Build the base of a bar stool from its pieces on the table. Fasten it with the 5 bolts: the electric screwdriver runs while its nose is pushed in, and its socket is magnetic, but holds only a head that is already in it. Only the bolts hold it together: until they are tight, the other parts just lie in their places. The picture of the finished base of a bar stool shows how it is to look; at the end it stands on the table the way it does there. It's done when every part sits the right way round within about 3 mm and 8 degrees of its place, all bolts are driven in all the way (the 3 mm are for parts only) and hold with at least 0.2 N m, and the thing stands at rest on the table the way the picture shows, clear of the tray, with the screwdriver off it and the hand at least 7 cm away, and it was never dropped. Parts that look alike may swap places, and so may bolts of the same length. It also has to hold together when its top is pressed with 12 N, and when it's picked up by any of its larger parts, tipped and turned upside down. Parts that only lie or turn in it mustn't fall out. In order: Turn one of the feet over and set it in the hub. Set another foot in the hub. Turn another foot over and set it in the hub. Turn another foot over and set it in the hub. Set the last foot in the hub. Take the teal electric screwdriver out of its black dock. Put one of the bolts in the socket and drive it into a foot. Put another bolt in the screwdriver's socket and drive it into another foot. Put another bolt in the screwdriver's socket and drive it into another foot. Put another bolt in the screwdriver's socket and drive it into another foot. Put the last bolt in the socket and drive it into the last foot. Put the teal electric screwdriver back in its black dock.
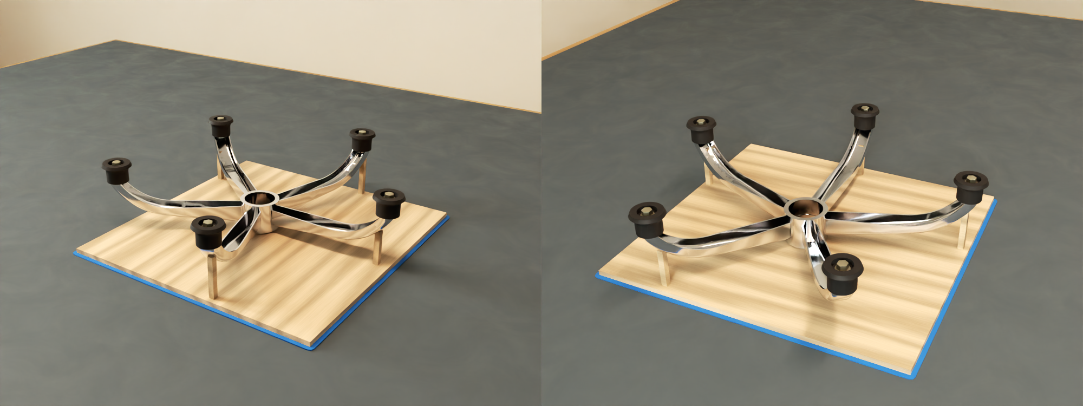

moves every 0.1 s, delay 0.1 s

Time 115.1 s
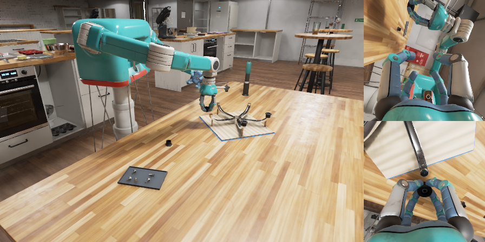C524 R529601515500600500426500432017t500488622i513500623m500519623r483500623e478532466 L515579566478500403590463479050t500532623i532500623m500469623r468500623e481570673

Ri487504493m502482491r517504491
Ri487504493m502482490r517504491
Ri487504493m502482490r517504491
Ri487504493m502482490r517505491
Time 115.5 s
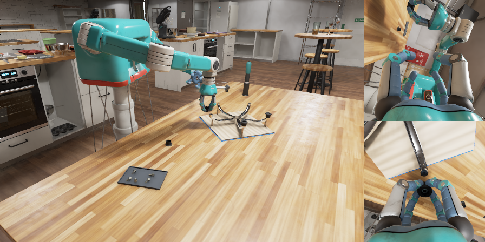C524 R529601515500600500426500432017t500488622i513500623m500519623r483500623e478532466 L515579566478500403590463479050t500532623i532500623m500469623r468500623e481570673

Ri487504493m502482490r517505491
Ri487504493m502482491r517505491
Rt500507496i487504493m502482491r517505491
Ri487504493m502482490r517505491
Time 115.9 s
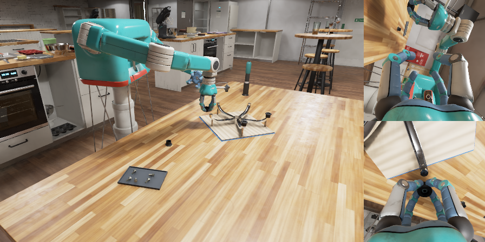C524 R529601515500600500426500432017t500488622i513500623m500519623r483500623e478532466 L515579566478500403590463479050t500532623i532500623m500469623r468500623e481570673

Ri487504493m502482490r517505491
Ri487504493m502482491r517505491
R500498501i487504493m502482491r517505491
R501499501i487504493m502482491r517505491
